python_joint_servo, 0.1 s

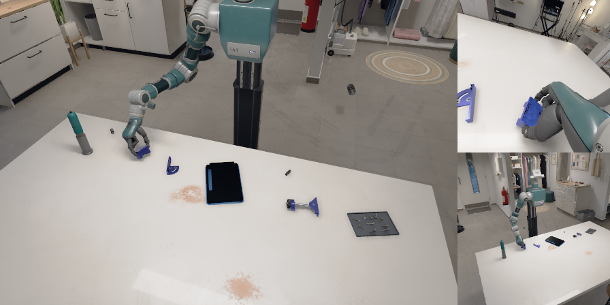R joints -21 24 23 107 44 -55 11, 405 -354 39, 13 33 -93, 93 -36 1, 35, tips 15 11 124, 15 78 126, 6 45 62, -10 43 56, -22 42 51. Torso joints 763. Base. Camera 1220 302 886, -71 -22 -66, -30 95 0
arm.servo_j([-0.365, 0.417, 0.404, 1.868, 0.762, -0.958, 0.188])
arm.gripper.move(0.035)
arm.move_thumb(0.015, 0.011, 0.124)
arm.move_index(0.015, 0.078, 0.126)
arm.move_middle(0.006, 0.045, 0.062)
arm.move_ring(-0.010, 0.043, 0.056)
arm.move_little(-0.022, 0.042, 0.051)
torso.move(0.763)
base.move(0.000, 0.000, 0.000)

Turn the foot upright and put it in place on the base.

arm.servo_j([-0.382, 0.444, 0.454, 1.775, 1.047, -0.912, 0.072])
arm.gripper.move(0.021)
arm.move_thumb(0.015, 0.023, 0.124)
arm.move_index(0.016, 0.066, 0.123)
arm.move_middle(0.006, 0.045, 0.063)
arm.move_ring(-0.010, 0.042, 0.056)
